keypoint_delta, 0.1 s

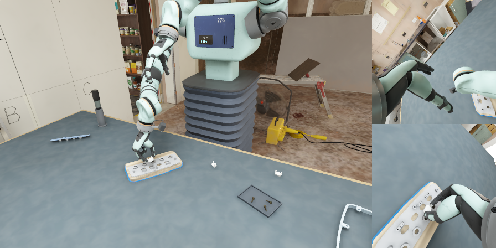R -162 489 717, 32 93 17, -84 37 -39, 9, tips 13 24 104, 13 53 105, 6 37 55. L -97 179 721, 0 100 -1, 52 0 85, 81, tips 13 10 103, 18 -89 104, 3 -89 105. Base. Camera 549, -2 44 90, 100 4 0

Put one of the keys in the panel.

R501509496495503494510496502t500507499i501494499m500500500 L500500500500500500500500500 B500500500
